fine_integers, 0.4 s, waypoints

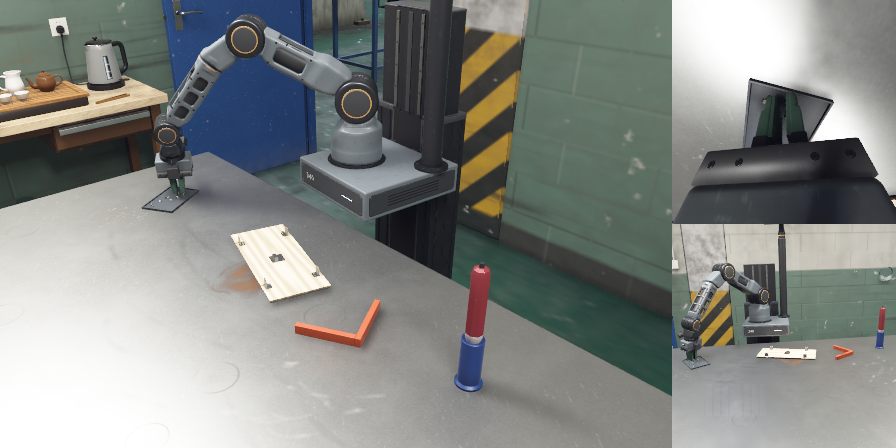R 453 -334 778, -8 -15 -98, -89 45 1, 10. Base. Camera 964 1217 1477, -50 -73 -47, -82 57 -2
45301,-33353,77816,15618,-25457,1298,955,0,0,0

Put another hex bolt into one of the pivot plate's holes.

45089,-33435,77806,15607,-25457,1291,664,0,1,2
